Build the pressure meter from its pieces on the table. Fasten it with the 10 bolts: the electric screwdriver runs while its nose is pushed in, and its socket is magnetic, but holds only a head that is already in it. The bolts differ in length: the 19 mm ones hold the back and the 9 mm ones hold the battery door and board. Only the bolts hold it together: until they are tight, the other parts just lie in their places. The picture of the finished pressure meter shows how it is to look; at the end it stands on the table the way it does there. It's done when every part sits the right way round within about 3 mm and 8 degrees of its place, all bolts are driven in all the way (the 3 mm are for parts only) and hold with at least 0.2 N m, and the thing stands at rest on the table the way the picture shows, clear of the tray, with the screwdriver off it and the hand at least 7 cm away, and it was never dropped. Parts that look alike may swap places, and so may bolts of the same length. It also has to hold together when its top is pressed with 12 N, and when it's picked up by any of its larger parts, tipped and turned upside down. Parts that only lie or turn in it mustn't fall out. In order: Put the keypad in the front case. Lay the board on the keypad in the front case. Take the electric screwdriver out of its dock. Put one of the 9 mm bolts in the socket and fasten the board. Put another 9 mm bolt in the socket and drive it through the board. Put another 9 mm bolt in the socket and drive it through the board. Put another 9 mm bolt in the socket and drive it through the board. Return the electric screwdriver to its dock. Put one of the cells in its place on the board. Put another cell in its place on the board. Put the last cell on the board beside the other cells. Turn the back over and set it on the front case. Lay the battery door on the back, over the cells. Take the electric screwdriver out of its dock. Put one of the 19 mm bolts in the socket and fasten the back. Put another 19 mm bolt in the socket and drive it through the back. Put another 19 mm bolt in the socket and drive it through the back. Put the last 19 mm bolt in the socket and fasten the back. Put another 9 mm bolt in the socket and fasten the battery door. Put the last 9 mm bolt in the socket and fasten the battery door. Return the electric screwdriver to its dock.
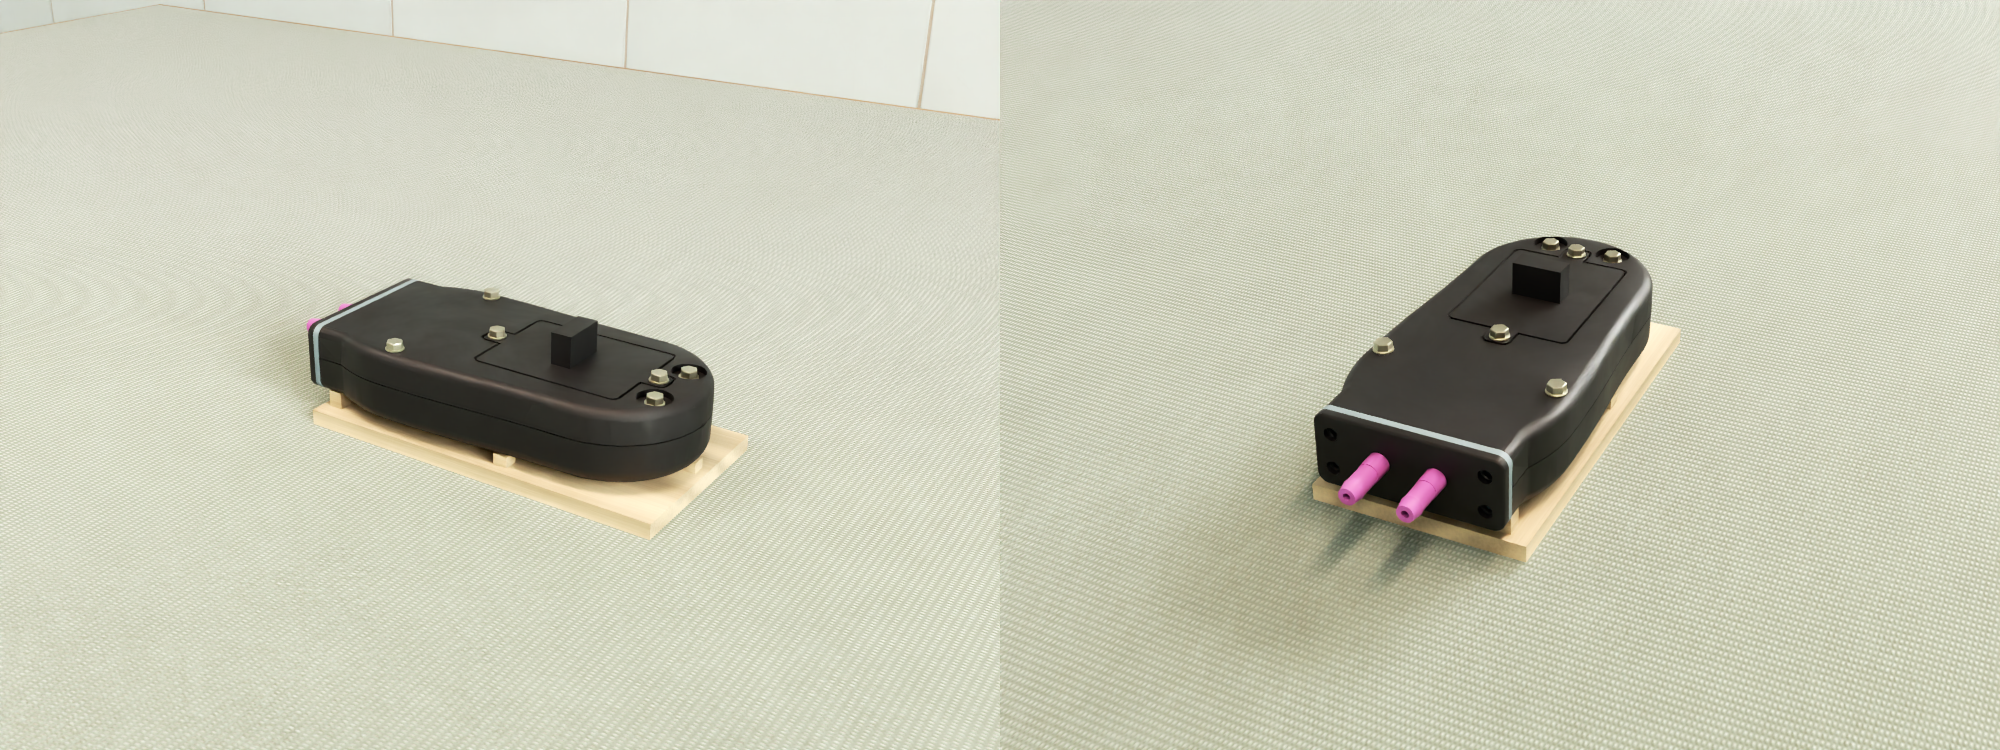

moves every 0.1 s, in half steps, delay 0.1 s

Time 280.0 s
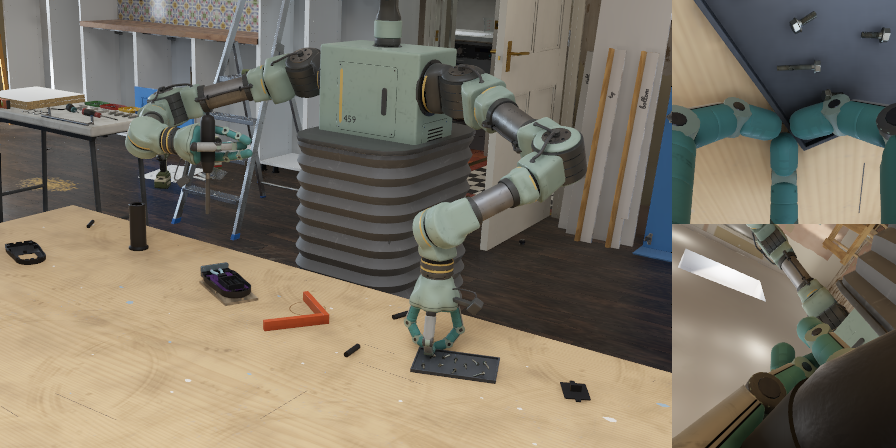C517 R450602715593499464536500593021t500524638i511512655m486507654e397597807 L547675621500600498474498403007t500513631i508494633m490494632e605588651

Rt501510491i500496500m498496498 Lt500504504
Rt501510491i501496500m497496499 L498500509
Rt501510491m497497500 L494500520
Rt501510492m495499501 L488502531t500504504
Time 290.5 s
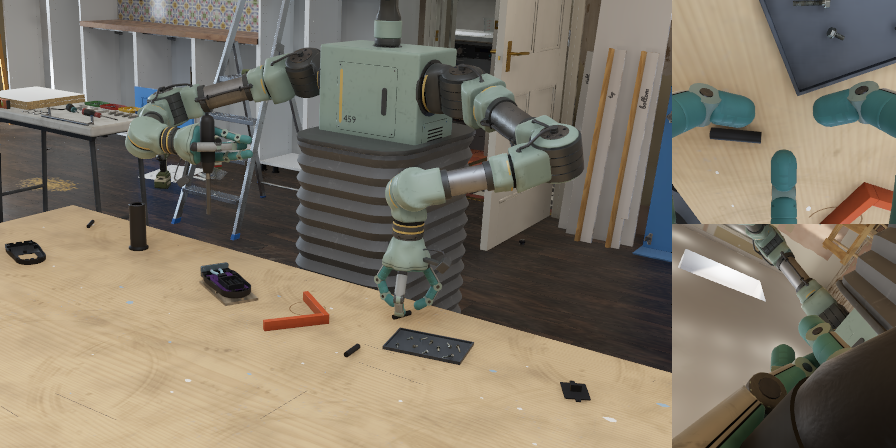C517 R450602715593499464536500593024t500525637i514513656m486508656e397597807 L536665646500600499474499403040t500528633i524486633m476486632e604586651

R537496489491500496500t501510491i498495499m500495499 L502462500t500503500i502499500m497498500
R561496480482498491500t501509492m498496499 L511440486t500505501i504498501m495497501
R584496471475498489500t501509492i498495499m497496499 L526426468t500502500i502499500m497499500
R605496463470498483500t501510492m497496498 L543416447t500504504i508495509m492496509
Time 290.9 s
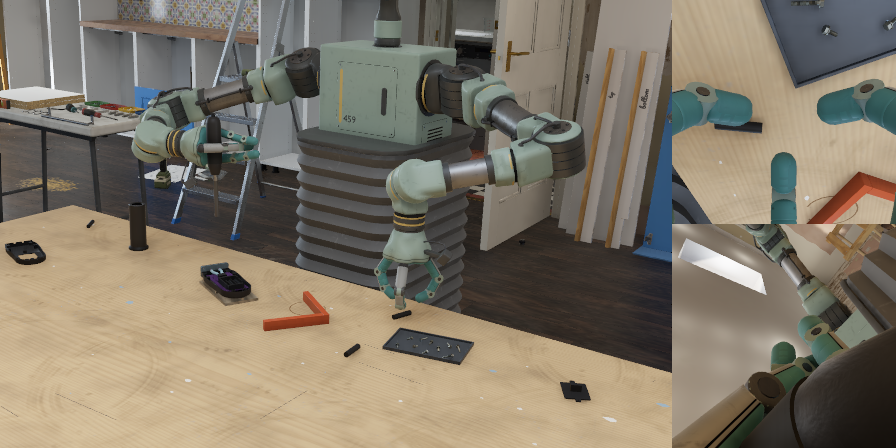C517 R457602712593493465535506593024t500527635i513512655m486507656e398602803 L537659644500600499474499403047t500532634i527485633m473484633e606583651

R618496458466500480500t501509492 L558412430502502500500t500504505i503498503m497498503
R630498456463500479500t501509492m502494497 L563412418t500508509i509495511m492495511
R634498455463502479500t501510491m496497499 L569412413t500506506i502499502m498499502
R634498455463502479500t501509493m494498500 L566412412502502500500t500507507i508496507m492496507e529454513
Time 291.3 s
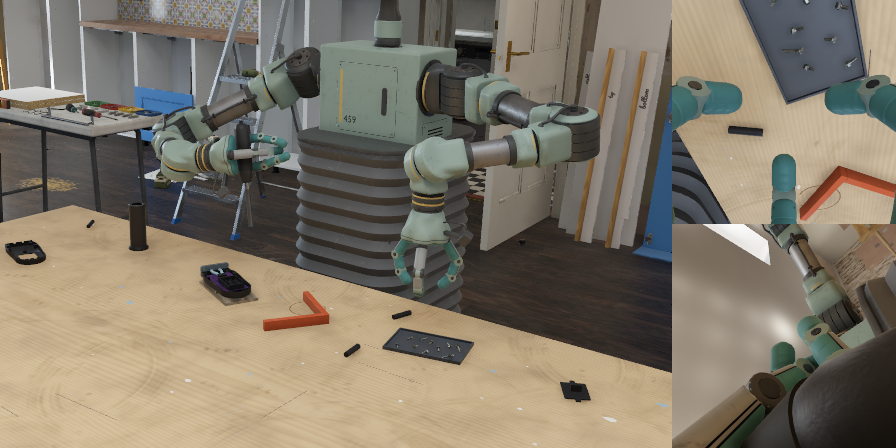C517 R478602705592474469537521591023t500527635i513512655m487506653e404616793 L547644631500600499473499404064t500540643i535480643m465480642e613576653

R626498457463504479500t501508493m493499501e579598413 L563414416500502500500t500512504i512493504m488493504
R595496467472504483500t501509492m492500502e560566431 L547434438t500514503i513492504m487492504
Rt501510491m492501502e528528454 L528460464500502500500
R525496493t501509492m500496500e501494473 L511480486t500508500i505497500m495497500
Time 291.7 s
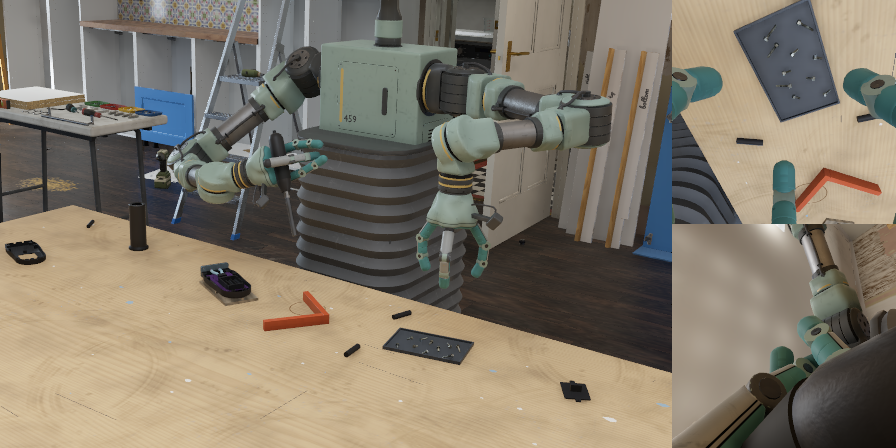C517 R492601699588462472540529587028t500527635i513512655m481509655e414628782 L554635621499600500473500404093t500554647i547472647m453473647e616571655

R537498489489502494500t501509492e516506466 L513476481
R569498476480504490500t501508493m503495499 L522462467
R607500463472506481500t501508493m502496500 L530456455
R628498455467508478500t501508493m498498501 L532458457
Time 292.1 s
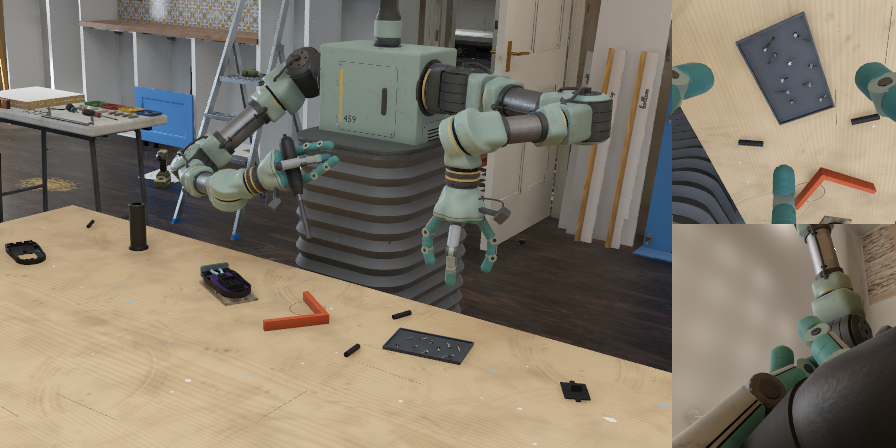C517 R500601696586455474543534584026t500527635i513512655m484508655e420632775 L557631617500600500472500404099t500558647i550471647m450471647e617569655

R638496455467508476500t501508493m499498500 L522470469
R638494457465510476500t501508493m503496499
R638494457467512476500t501508493i499495499m503495499e662560421
R634494453466512474500t501508493m503495499
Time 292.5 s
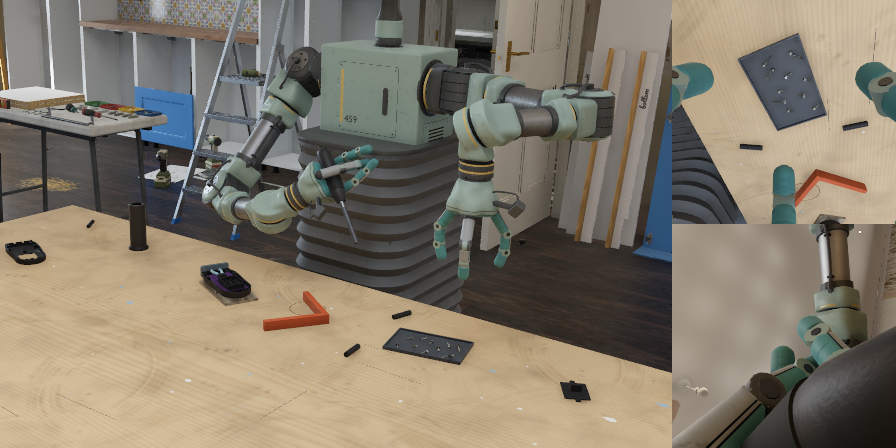C517 R523601688576438481553543573025t500527635i512512655m484508655e443645763 L560628613500600500472500404099t500558647i550471647m450471647e617568655

R626494455469512476500t501508493m503495499
R616496457473512479500t501508493e647512430
R593496467478510484500t501508493i501497500 L501498504500502500500
R571496476483508487500t501508493
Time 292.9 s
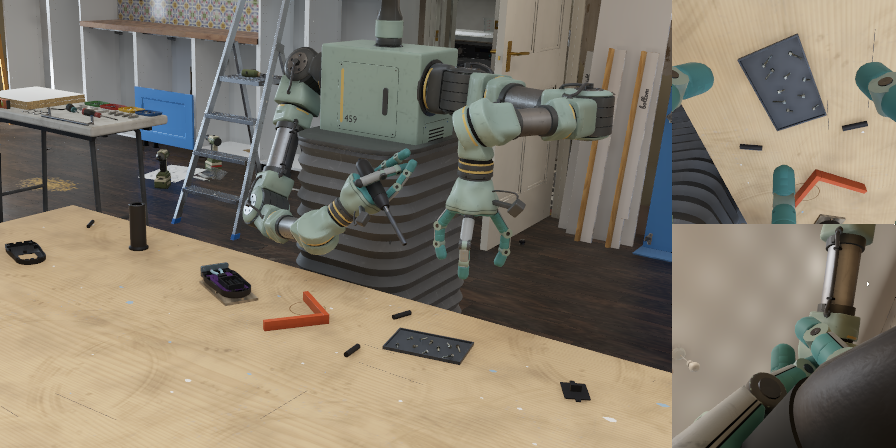C517 R540601681567427487562546563024t500527635i512511655m485508655e466648753 L560628613500600500472500404099t500558647i550471647m450471647e616568655

R544496487t501508493m501496500 L499496504
Rt501508493i501497500
Rt501508493
Rt501509493m504493498
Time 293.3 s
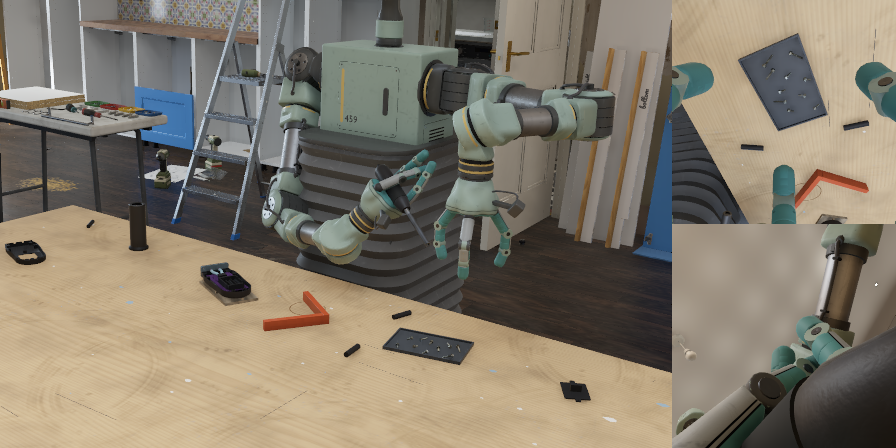C517 R544601680565425488565546561027t500527635i513512655m482510657e473648750 L560628613500600500471500404099t500558647i550471647m450471647e616568655

Rt501509493i501497500m506492498
Rt501509492
Rt501510490m503494498
Rt501510491m505492497
Rt501510492m508491496
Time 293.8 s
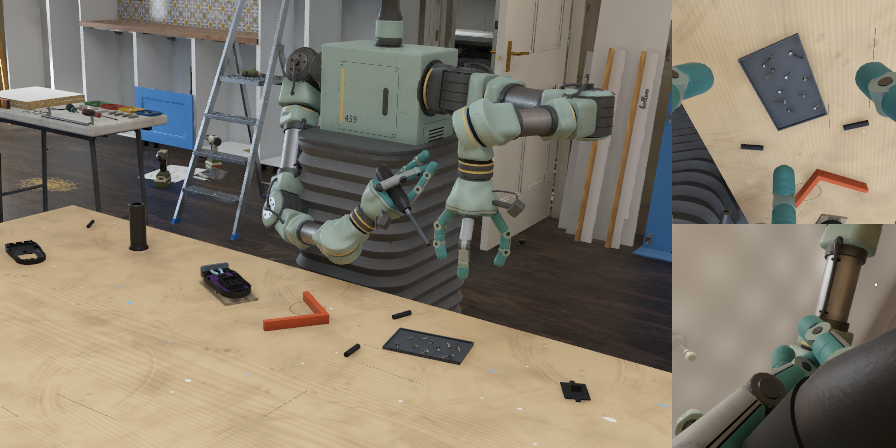C517 R544601680565425488565546561026t500527635i513512655m484509656e473648750 L560628613500600500471500404099t500558647i550471647m450471647e616568655

Rt501510492m501495498
Rt501510492m499496499
R499494504498500500500t501510491i500497500m498496499
Rt501510491m497496498
Rt501510491
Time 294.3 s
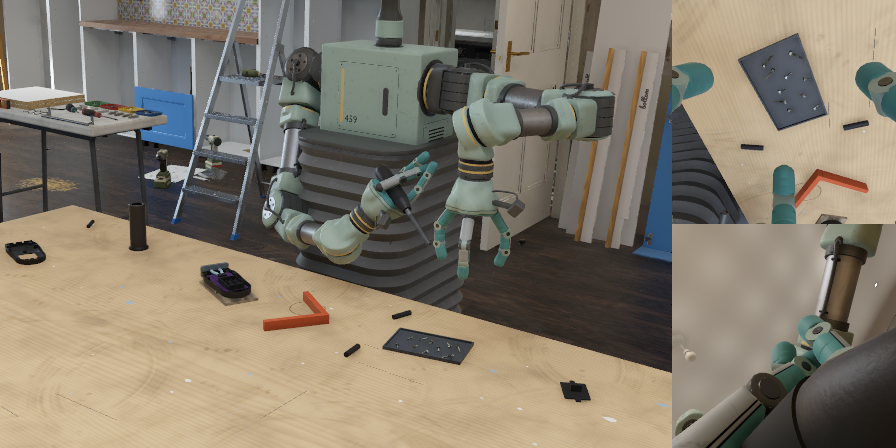C517 R544601680565425488565546561024t500525636i514513656m487508655e473648750 L560628613500600500471500404099t500558647i550471647m450471647e616568655

Rt501510492i498496499
R500496502500500500500t501509492m496497499
Rt501510492m494498500
Rt501510491m493499501
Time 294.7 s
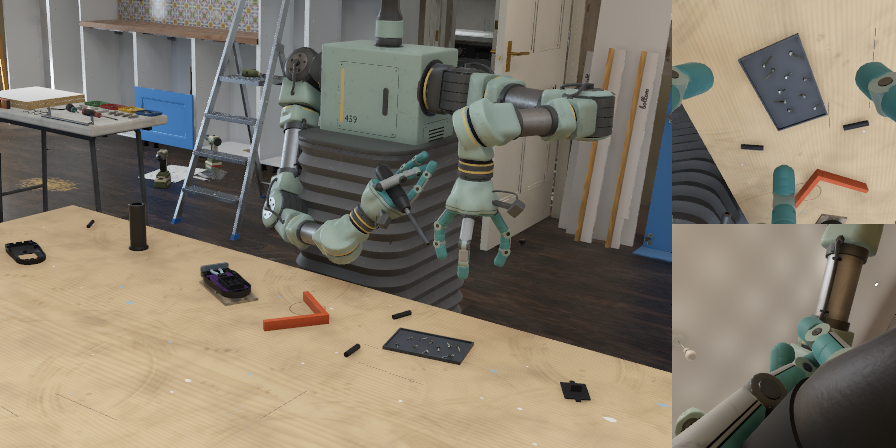C517 R544600680565425488565546560023t500525637i512512655m485507653e474648750 L560628613500600500471500404099t500558647i550471647m450471647e616568655

Rt501509492m497497501
Rt501509491m493500502
Rt501509492m500496500
Rt501509493i501497500m502496500
Rt501508493
Rt501509492
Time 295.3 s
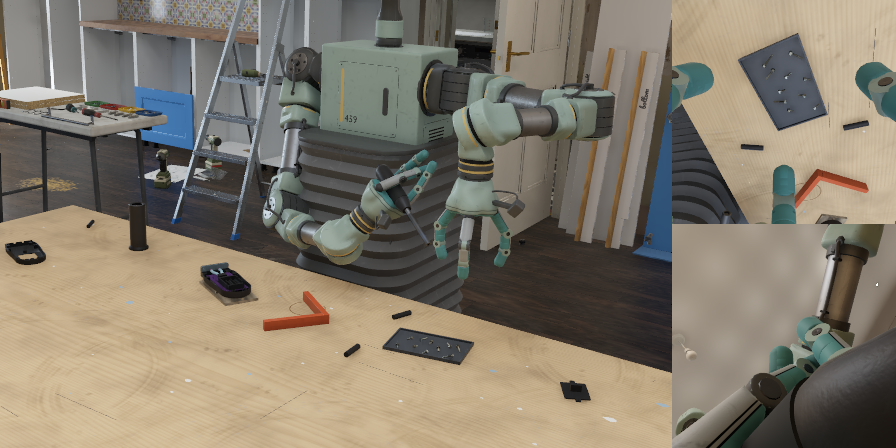C517 R544600680565425488565546561026t500527635i512513655m484508655e474648750 L560628613500600500471500404099t500558647i550471647m450471647e616568655

Rt501509492m501497500
Rt501509492m503496499
Rt501508493i501496500
Rt501509492
Rt501508493
Rt501509493
Rt501508493
Rt501509492
Rt501510491i499496500
Rt501509492
Rt501509492
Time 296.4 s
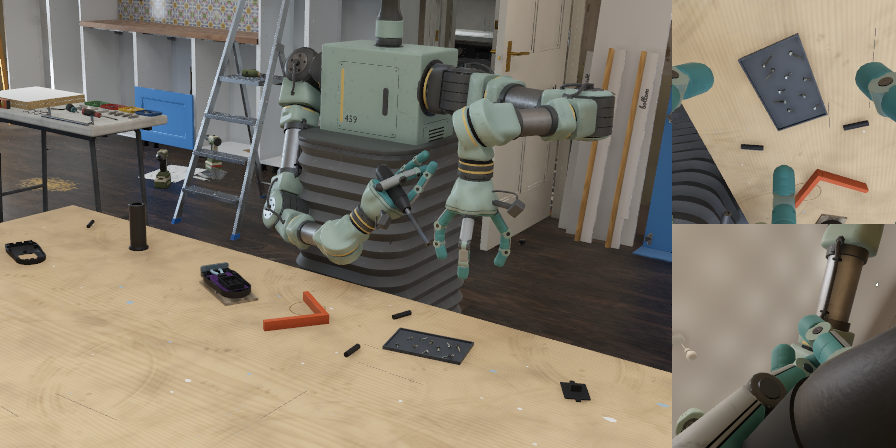C517 R544600680565425488565546561026t500527635i514513656m485508655e474648750 L560628613500600500471500404099t500558647i550471647m450471647e616568655

Rt501509492i500497500
Rt501509493i499496499
Rt501508493
Rt501509492i499496499
Rt501510491i497495499
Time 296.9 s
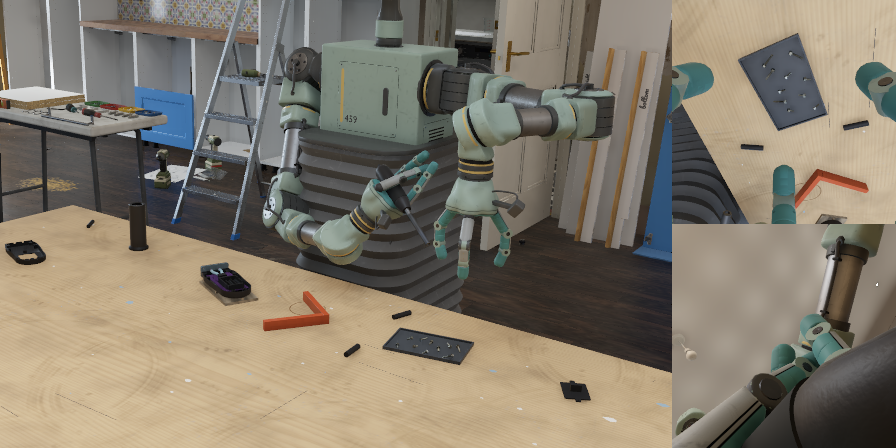C517 R544600680565425488565546561025t500526635i514513656m485508655e474648750 L560628613500600500471500404099t500558647i550471647m450471647e616568655

Rt501509492m501495500
Rt501509493
Rt501508493
Rt501509492m501495499
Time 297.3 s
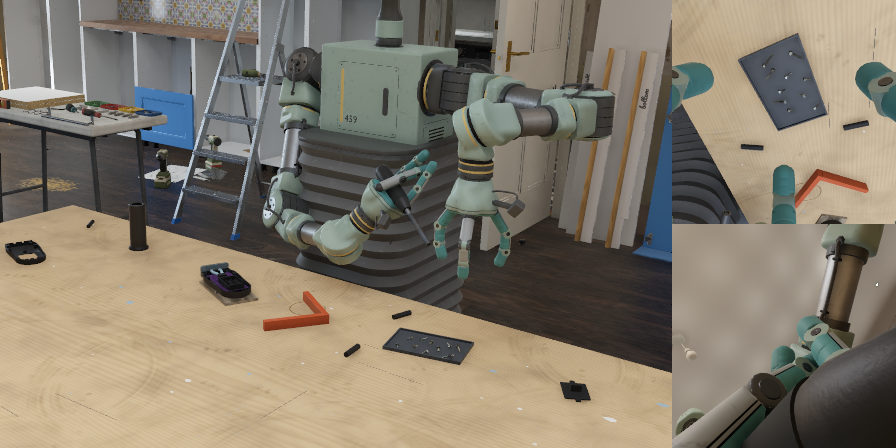C517 R544600680565425488565546561027t500526636i512512655m482510657e474648750 L560628613500600500471500404099t500558647i550471647m450471647e616568655

Rt501510491m503494499
Rt501510491
Rt501509492m504493498
Rt501509492i499496499m503493498
Rt501508493
Rt501508493
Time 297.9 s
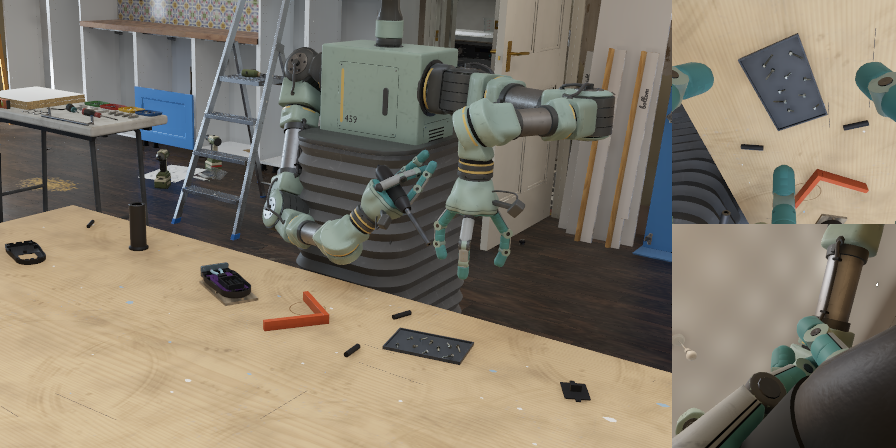C517 R544600680565425488565546561025t500527634i511512655m485508656e474648750 L560628613500600500471500404099t500558647i550471647m450471647e616568655

Rt501508493m503493498
Rt501509493m501494498
Rt501509493
Rt501510491m500495498
Rt501510491m500495498
Rt501510491i501496500m499495498
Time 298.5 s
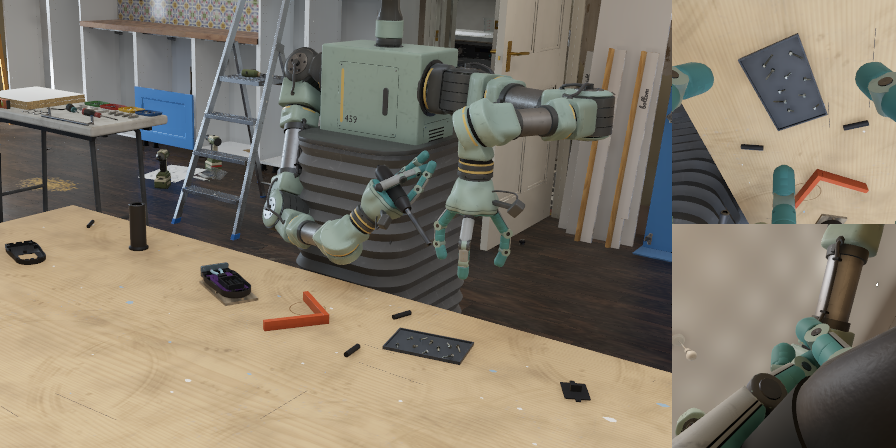C517 R544600680565425488565546561023t500526636i511512655m486508656e474648750 L560628613500600500471500404099t500558647i550471647m450471647e616568655

Rt501510492
Rt501509492m498496498
Rt501510491i501497500m497497498
Rt501510491m499496497
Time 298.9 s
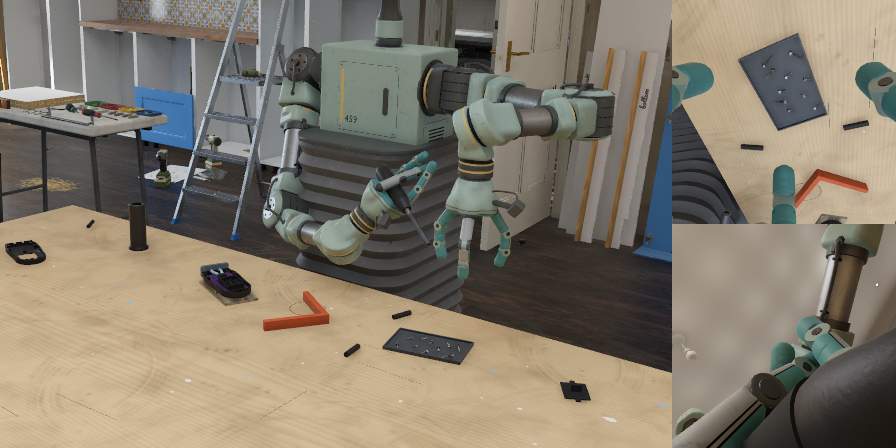C517 R544600680565425488565546561023t500527635i512512655m487507653e474648750 L560628613500600500471500404099t500558647i550471647m450471647e616568655

Rt501509492m496497499
Rt501508493m495499501
Rt501508493m497498501
Rt501508493i501497500m498498501
Rt501508493
Rt501508493m500498501
Rt501508493
Rt501508493i501496500
Rt501508493m501497500
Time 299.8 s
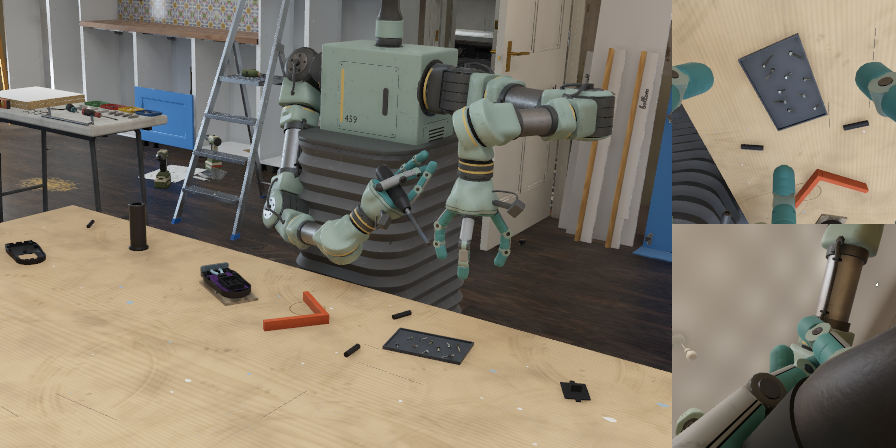C517 R544600680565425488565546561026t500527635i514512656m485508655e474648750 L560628613500600500471500404099t500558647i550471647m450471647e616568655

Rt501508493
Rt501508493
Rt501508493
Rt501508493
Rt501508493
Rt501508493
Rt501508493i499496500
Rt501508493m502496500
Rt501508493i499496500
Rt501508493i499497500m501497500
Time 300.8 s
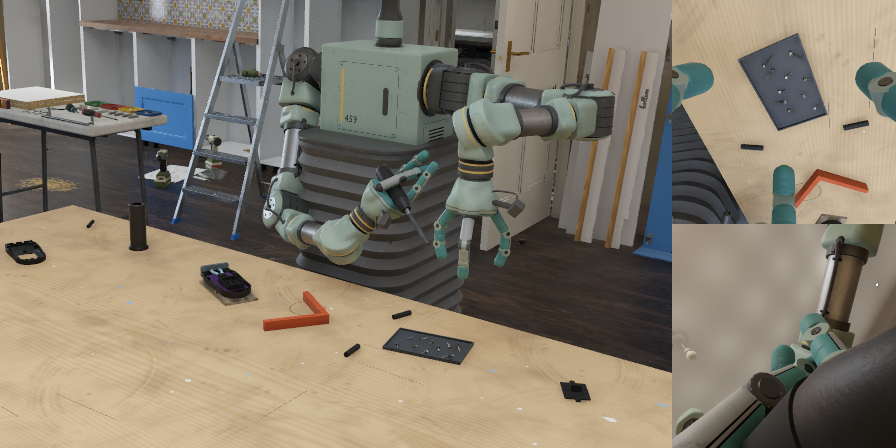C517 R544600680565425488565546561028t500527635i516514656m484509656e474648750 L560628613500600500471500404099t500558647i550471647m450471647e616568655

Rt501509493i497496499
Rt501509493m501496500
Rt501509492i499496499
Rt501510491m503494499
Rt501510491i499495499m506492498
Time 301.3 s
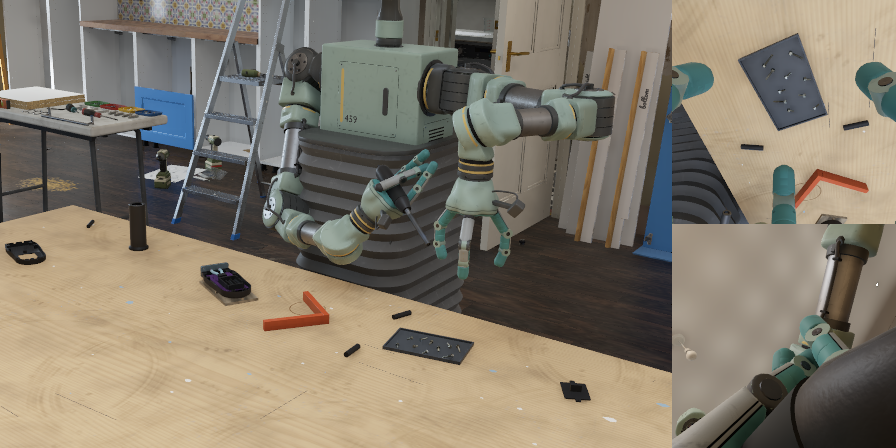C517 R544600680565425488565546561027t500526635i513513655m483510656e474648750 L560628613500600500471500404099t500558647i550471647m450471647e616568655

Rt501510491i498495499m506491498
Rt501510492i498495499
Rt501509492m504493498
Rt501509492m506492497
Rt501510491m504493498
Rt501509492m500495499
Rt501508493
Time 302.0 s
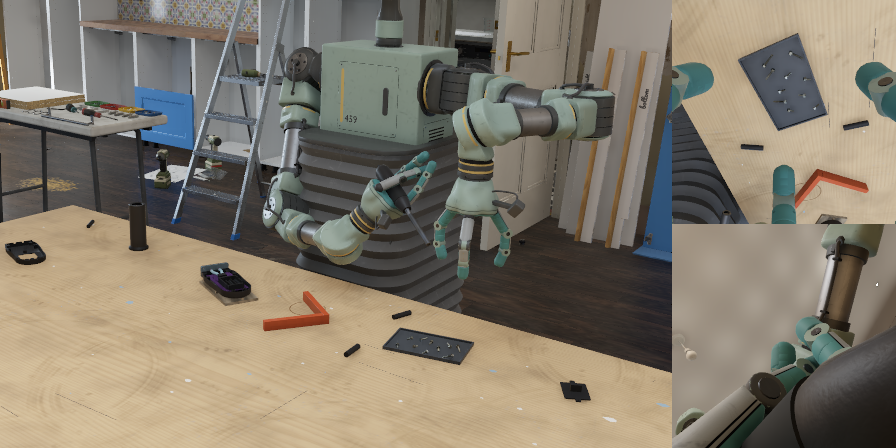C517 R544600680565425488565546561024t500527635i512512655m486507655e474648750 L560628613500600500471500404099t500558647i550471647m450471647e616568655

Rt501508493m498496499
Rt501508493i500497500
Rt501508493
Rt501508493m501495499
Rt501508493i500497500
Rt501508493
Rt501508493m501496500
Rt501508493
Rt501508493m500496500
Rt501508493i500496499m498497500
Rt501508493m498497500
Rt501508493
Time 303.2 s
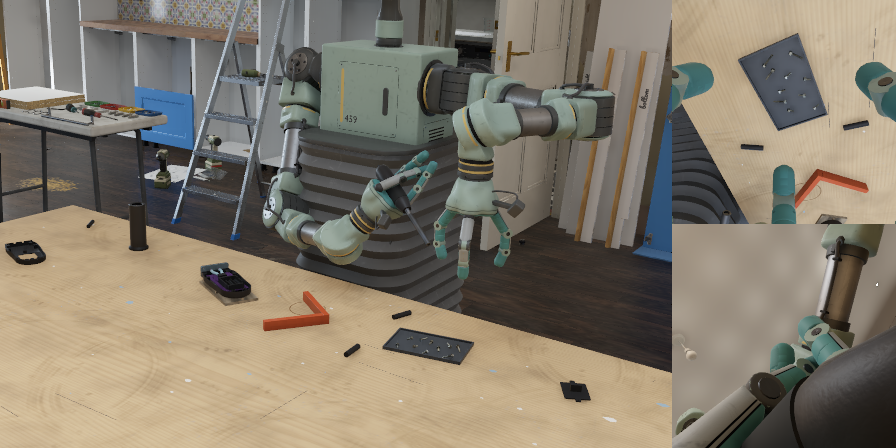C517 R544600680565425488565546561025t500527635i512512655m485508655e474648750 L560628613500600500471500404099t500558647i550471647m450471647e616568655

Rt501508493i500496500
Rt501508493i499496500
Rt501508493i499496500
Rt501508493i500496500
Rt501508493m501496500
Rt501508493i500496500
Rt501508493i501496500m501496499
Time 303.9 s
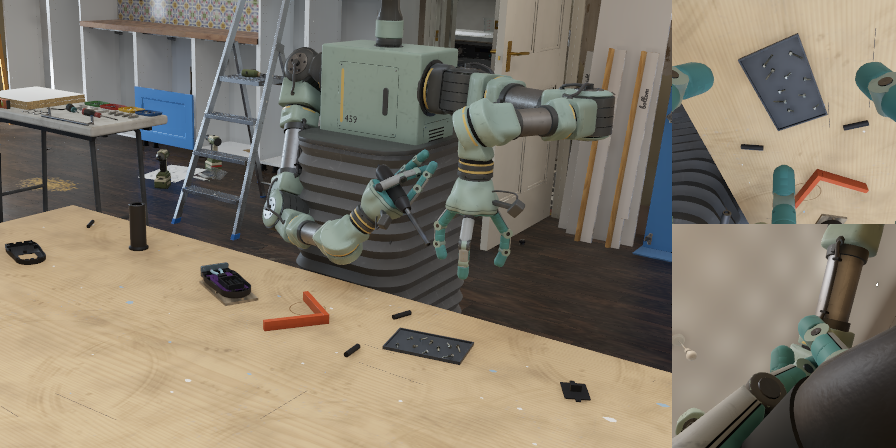C517 R544600680565425488565546561028t500527635i514513656m482510657e474648750 L560628613500600500471500404099t500558647i550471647m450471647e616568655

Rt501509493i502497500m501496499
Rt501509493i498495499
Rt501510491m502495499
Rt501510491i498494499
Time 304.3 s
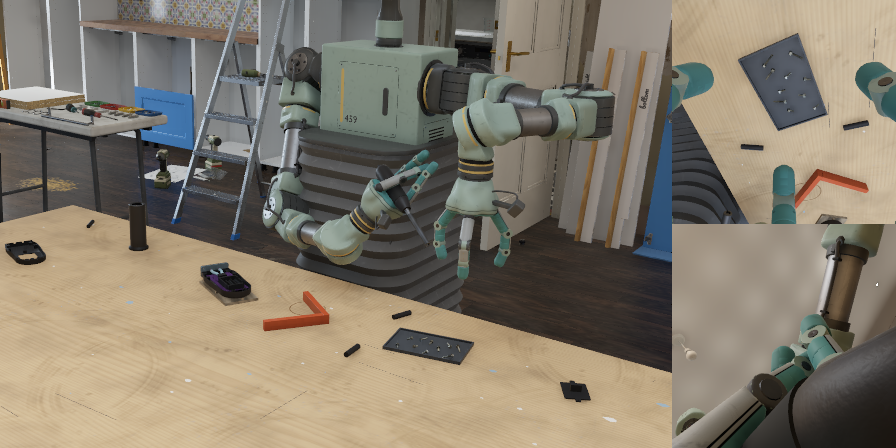C517 R544600680565425488565546561025t500526635i513513656m484509656e474648750 L560628613500600500471500404099t500558647i550471647m450471647e616568655

Rt501510491i500495499m503494499
Rt501510492i499494498
Rt501510492i501496499
Rt501510491i501496499
Rt501510491i502496499
Rt501510491i502496498
Rt501510492m502494498
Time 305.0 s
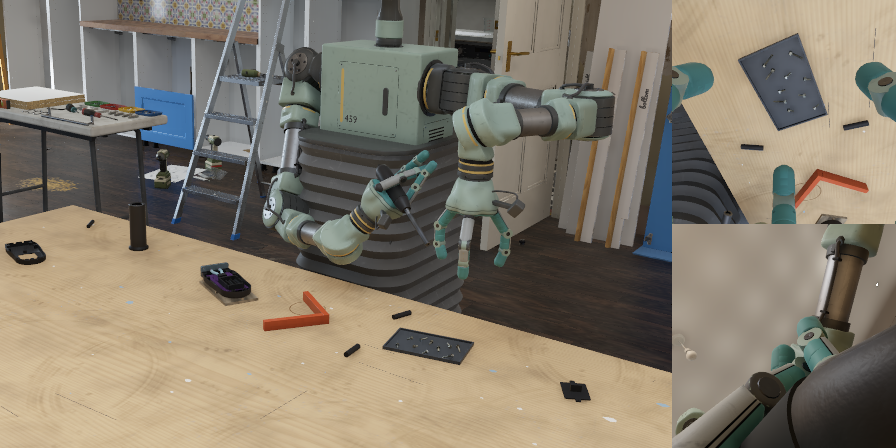C517 R544600680565425488565546561025t500526635i512512655m484509656e474648750 L560628613500600500471500404099t500558647i550471647m450471647e616568655

Rt501509492i504498499
Rt501509492i504498499
Rt501509492m500495499
Rt501508493i507500501m499496500
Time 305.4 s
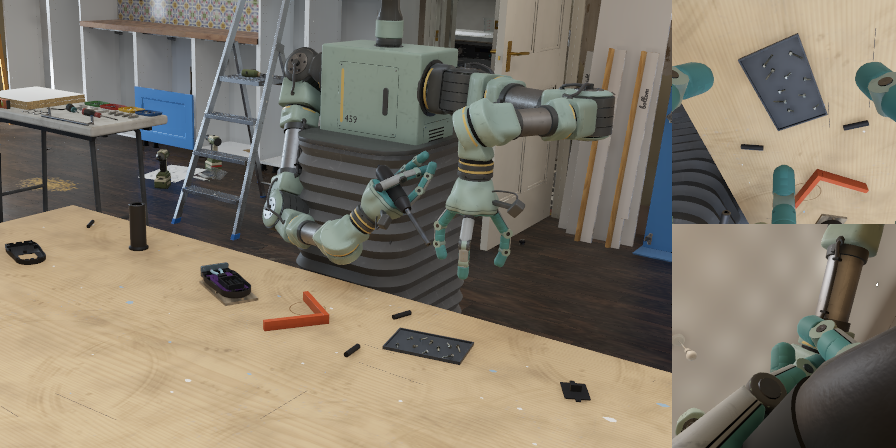C517 R544600680565425488565546561024t500527635i513511654m487507654e474648750 L560628613500600500471500404099t500558647i550471647m450471647e616568655

Rt501508493i502498500
Rt501508493i501498500
Rt501508493i499497500
Rt501508493i499497501
Rt501508493i499498501m500496500
Rt501508493m499496500
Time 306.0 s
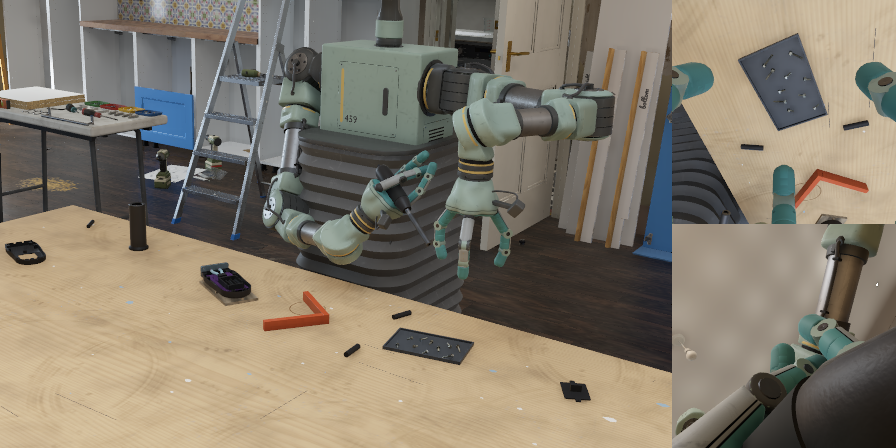C517 R544600680565425488565546561026t500527635i515512655m485507655e474648750 L560628613500600500471500404099t500558647i550471647m450471647e616568655

Rt501508493i498497500
Rt501508493i500498500m500496499
Rt501508493i499497500
Rt501508493i498496499m501496499
Rt501508493
Rt501508493
Rt501508493i497496499
Rt501508493
Rt501508493i497496499
Rt501508493
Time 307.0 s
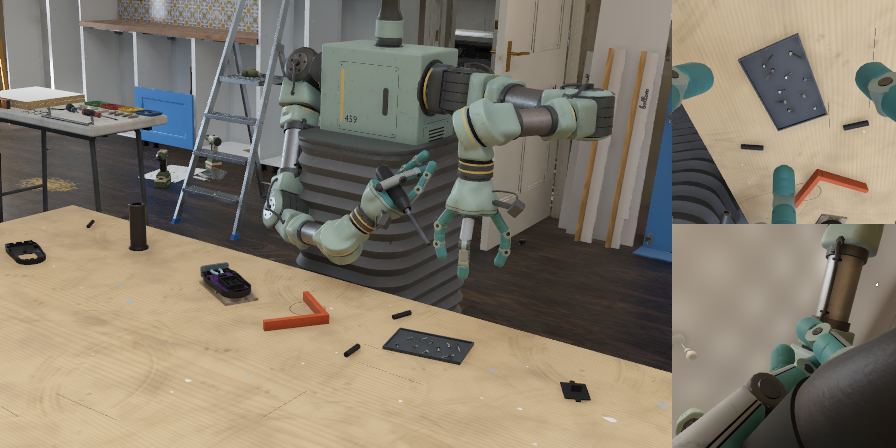C517 R544600680565425488565546561025t500527635i512512655m484508656e474648750 L560628613500600500471500404099t500558647i550471647m450471647e616568655

Rt501508493
Rt501508493i499497500
Rt501508493m500496500
Rt501508493i500497500
Rt501508493i501497500
Rt501508493
Rt501508493m501496499
Rt501508493
Rt501508493i500496500
Rt501508493m501496499
Rt501508493
Rt501508493
Rt501508493m501496500
Rt501508493
Rt501508493
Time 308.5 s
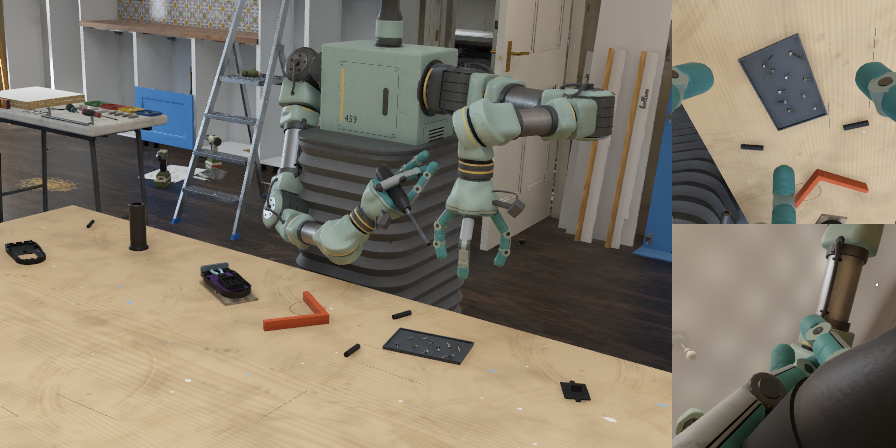C517 R544600680565425488565546561027t500527635i514513656m484508656e474648750 L560628613500600500471500404099t500558647i550471647m450471647e616568655

Rt501509493i498495499m502495499
Rt501509493m503494498
Rt501510491i497495499
Rt501510491i498495499m501495499
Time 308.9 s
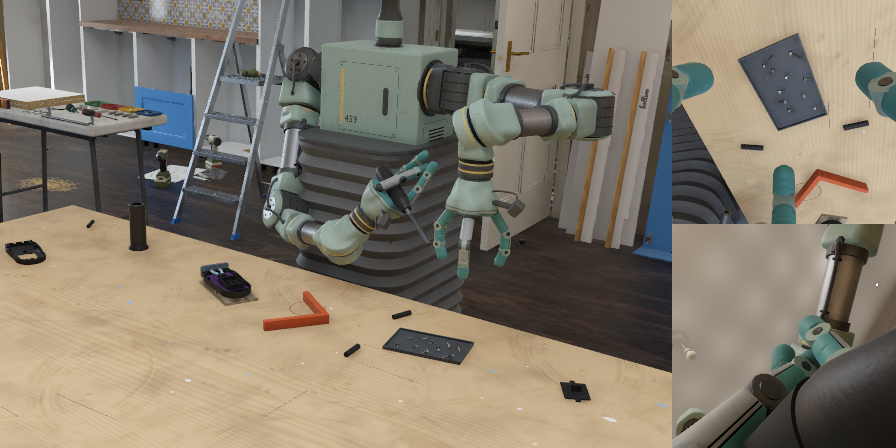C517 R544600680565425488565546561023t500525637i513513656m486507655e474648750 L560628613500600500471500404099t500558647i550471647m450471647e616568655

Rt501510491
Rt501509492i498495499
Rt501510492
Rt501509492
Rt501509492
Rt501509492m500496499
Rt501509492
Rt501509493i500496500
Rt501509493
Rt501509492m500496500
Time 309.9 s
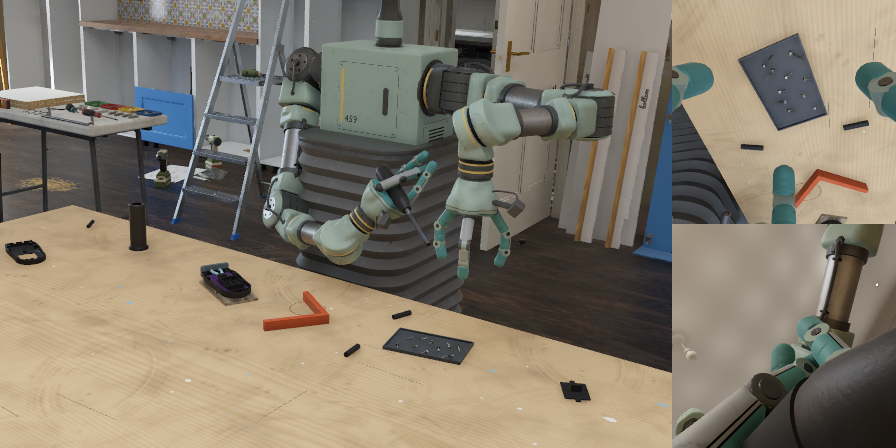C517 R544600680565425488565546561023t500523638i514513656m486508655e474648750 L560628613500600500471500404099t500558647i550471647m450471647e616568655

Rt501510491
Rt501510491i499496500
Rt501510491m500496500
Rt501509492i500496500
Rt501509492i500496500m499496500
Rt501509493i499495499
Rt501508493i497494499m502494499
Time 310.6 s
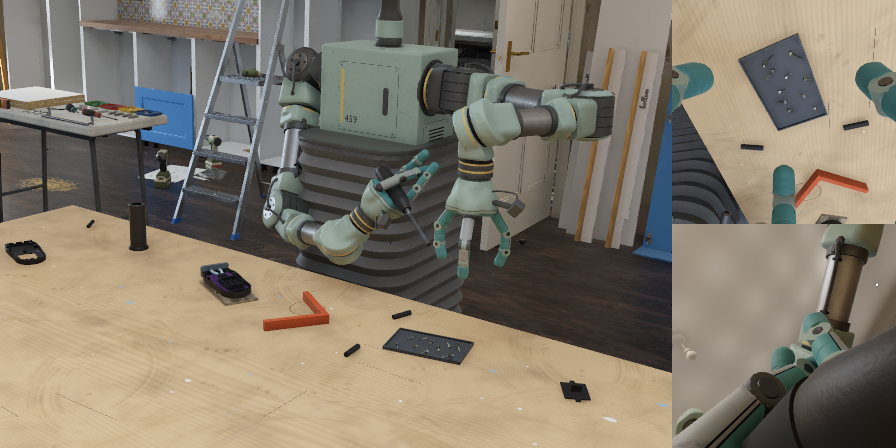C517 R544600680565425488565546561030t500526635i516515657m481510657e474648750 L560628613500600500471500404099t500558647i550471647m450471647e616568655

Rt501509492i495493498
Rt501510491i497495499m503494498
Rt501510492i496494498
Rt501509492i499495499m501495499
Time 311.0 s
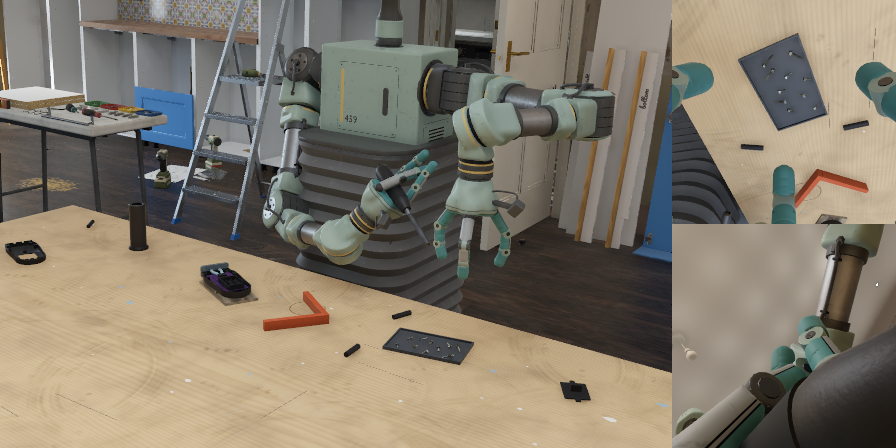C517 R544600680565425488565546561024t500525637i512513656m485508655e474648750 L560628613500600500471500404099t500558647i550471647m450471647e616568655

Rt501509492i498494498m502494498
Rt501510491i500495498
Rt501509492
Rt501509492i501496498m502495498
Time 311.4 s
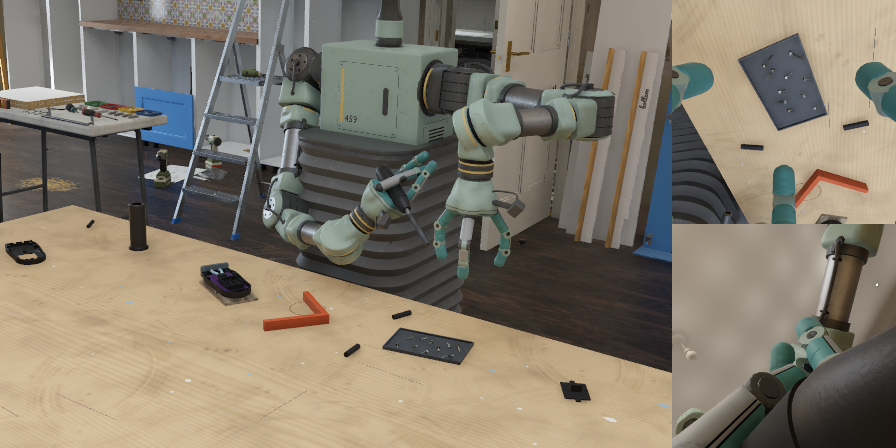C517 R544600680565425488565546561021t500527635i510511654m487506654e474648750 L560628613500600500471500404099t500558647i550471647m450471647e616568655

Rt501509493i502497498
Rt501509493i500496498
Rt501509492i502497499m499496500
Rt501509491i504498501
Rt501509491i503498501m498497501
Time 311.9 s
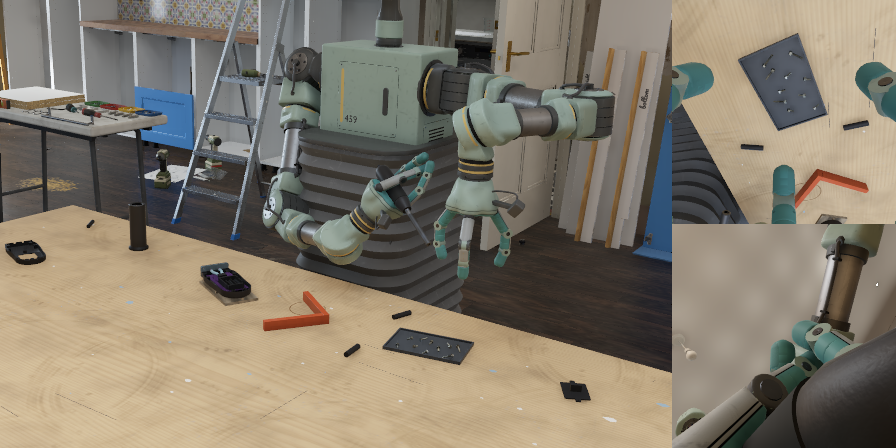C517 R544600680565425488565546561020t500527634i511510653m489505653e474648750 L560628613500600500471500404099t500558647i550471647m450471647e616568655

Rt501509492i504499502
Rt501508493i501498501m498497500
Rt501508493i502498501m497498501
Rt501508493i500497500
Rt501508493i501498500m497498501
Rt501508493m498497500
Rt501508493
Rt501508493i501498501
Rt501508493i499498501m501496499
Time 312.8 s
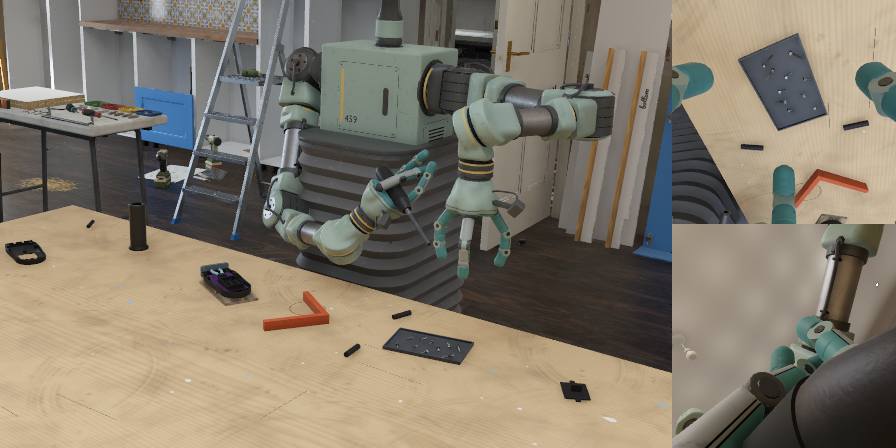C517 R544600680565425488565546561027t500528634i513512655m483509656e474648750 L560628613500600500471500404099t500558647i550471647m450471647e616568655

Rt501508493i499498501m500496500
Rt501508493i499497500m501496499
Rt501508493i500497500
Rt501509493
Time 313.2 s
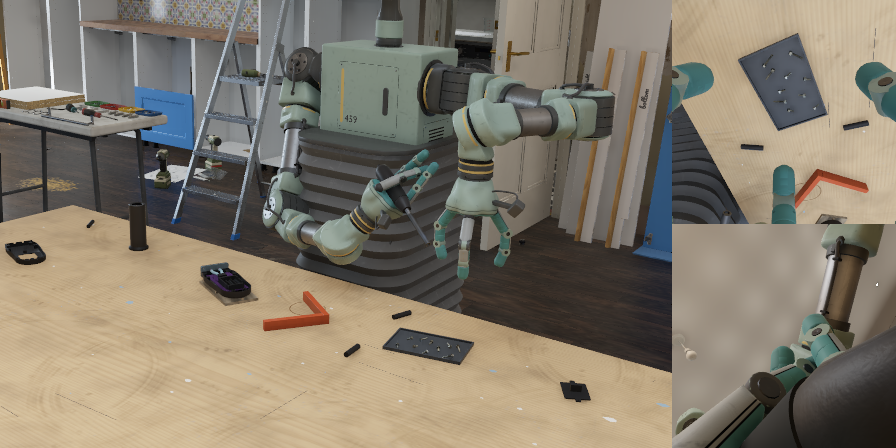C517 R544600680565425488565546561027t500526635i515515656m484508655e474648750 L560628613500600500471500404099t500558647i550471647m450471647e616568655

Rt501509493i498495499m501496499
Rt501509492i499495499
Rt501510491
Rt501510491i498494499m500496500
Rt501510491i500495499m501496500
Rt501509492i499495499m500496500
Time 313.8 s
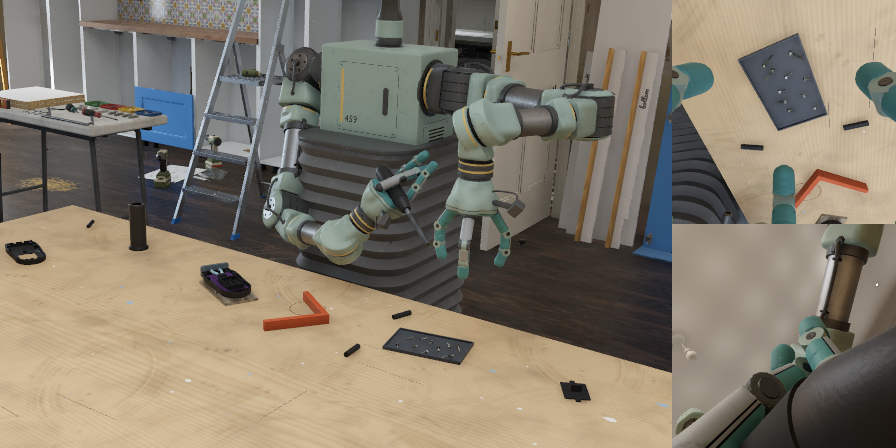C517 R544600680565425488565546561026t500526635i513513656m484508656e474648750 L560628613500600500471500404099t500558647i550471647m450471647e616568655

Rt501509492i501495499
Rt501509493i502496499
Rt501509493i502496499
Rt501509492i503496499
Rt501510491i503496499m502495499
Rt501510491i503496498
Rt501510491i504497499
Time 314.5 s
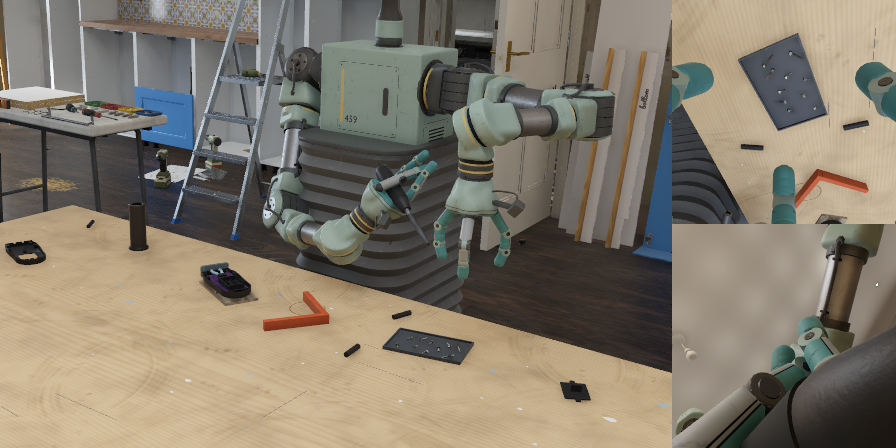C517 R544600680565425488565546561026t500526636i513513656m484509656e474648750 L560628613500600500471500404099t500558647i550471647m450471647e616568655

Rt501509492i505497499m501495498
Rt501509492i505498499m500496499
Rt501509493i507500500m500495499
Rt501508493i502498500m500495499
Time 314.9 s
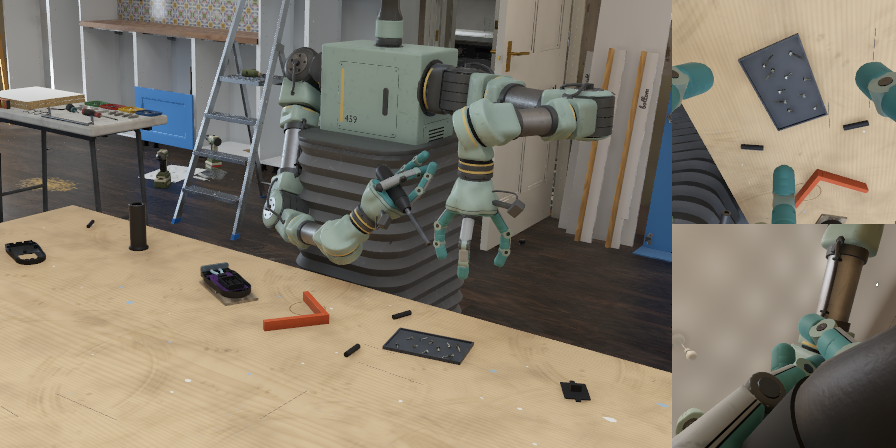C517 R544600680565425488565546561026t500527634i515512654m486508655e474648750 L560628613500600500471500404099t500558647i550471647m450471647e616568655

Rt501508493i500498500
Rt501509492
Rt501509492i499498500m500495499
Rt501509493i499498500
Rt501508493
Rt501509492i499497501
Rt501510491i499497501m499497500
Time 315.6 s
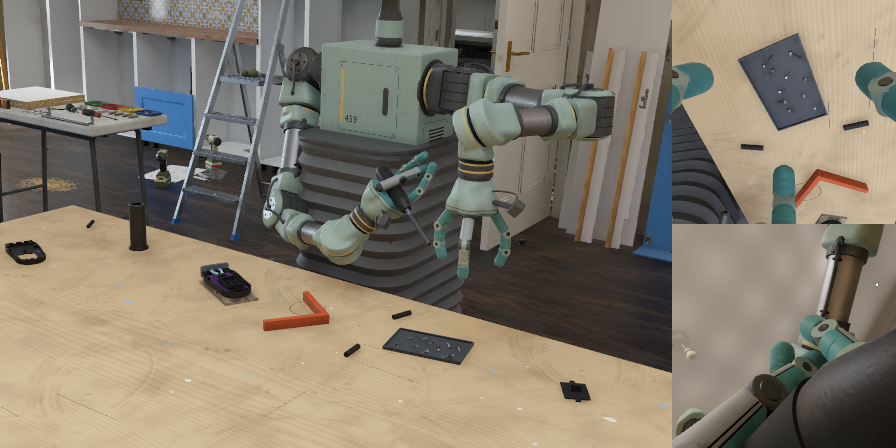C517 R544600680565425488565546561023t500525637i514513654m488506654e474648750 L560628613500600500471500404099t500558647i550471647m450471647e616568655

Rt501509492i498497500
Rt501509492
Rt501509492m499497500
Rt501509493i498496499
Rt501508493i497495499m499497501
Rt501509492i499496500m499497501
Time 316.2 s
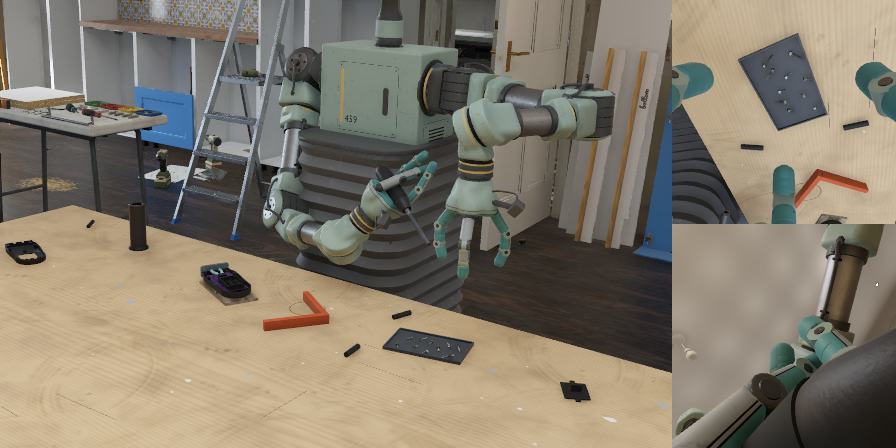C517 R544600680565425488565546561024t500525637i512513655m485508655e474648750 L560628613500600500471500404099t500558647i550471647m450471647e616568655

Rt501509491i499496500m498498500
Rt501509492i498496500m501496499
Rt501509492m505494498
Rt501509493m506493498
